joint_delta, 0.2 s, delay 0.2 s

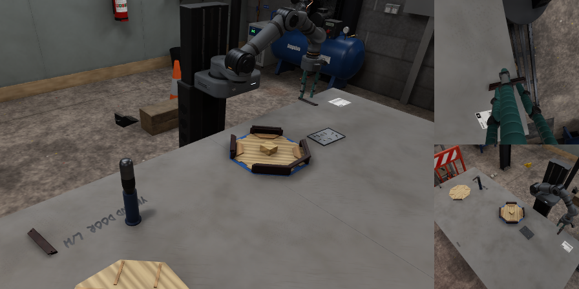R joints 18 -100 49 74 -18 67 125, 274 399 52, 0 -1 -100, -88 -48 0, 48. Torso joints 665. Base. Camera 1186 -1046 715, -63 57 -52, 65 76 4

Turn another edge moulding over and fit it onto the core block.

R443552559444502495512500 B500500500
